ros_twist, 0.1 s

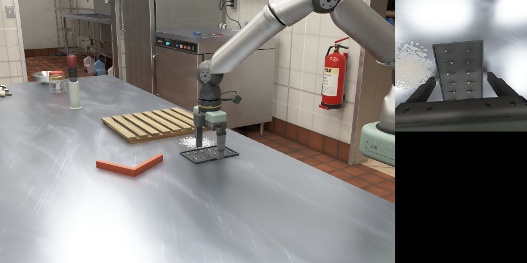R 542 -278 19, 0 0 -100, -1 100 0, 110. Base. Camera 1175 767 455, -47 -83 -30, -87 49 0

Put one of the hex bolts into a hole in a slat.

twist: {linear: {x: 0.002, y: 0.006, z: 0.083}, angular: {x: 0.00, y: 0.00, z: 0.00}}
gripper: {position: 0.110}
cmd_vel: {linear: {x: 0.000, y: 0.000}, angular: {z: 0.00}}
